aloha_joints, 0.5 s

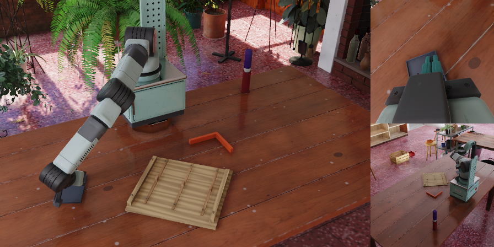R joints 33 94 -46 47 33 102 151, 266 -402 30, -62 48 -62, 62 79 -1, 6. Camera 1553 -698 1068, -73 42 -54, 48 88 2
[0.580, 1.638, -0.809, 0.819, 0.575, 1.773, 2.643, 0.06]

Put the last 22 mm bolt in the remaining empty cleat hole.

[0.318, 1.351, -0.748, 1.345, 0.588, 1.417, 2.407, 0.00]
